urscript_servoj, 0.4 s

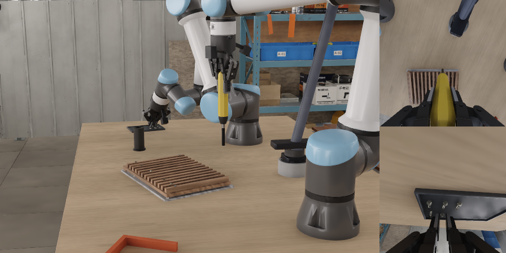R joints -50 25 150 211 104 17, 396 -707 29, 19 -59 -78, 95 30 0, 12. L joints 50 -8 105 97 89 -109, 235 4 296, -2 -1 -100, -36 93 0, 29. Camera 569 1569 539, -14 -96 -23, -99 15 0
servoj([-0.8792, 0.4290, 2.6188, 3.6786, 1.8076, 0.3039]) # right
rq_move(221) # right
servoj([0.8643, -0.1361, 1.8292, 1.6849, 1.5587, -1.9065]) # left
rq_move(170) # left

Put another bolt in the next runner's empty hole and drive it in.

servoj([-0.8838, 0.4296, 2.6220, 3.6814, 1.7996, 0.3043]) # right
rq_move(238) # right
servoj([0.8643, -0.1363, 1.8267, 1.6821, 1.5588, -1.9065]) # left
rq_move(197) # left
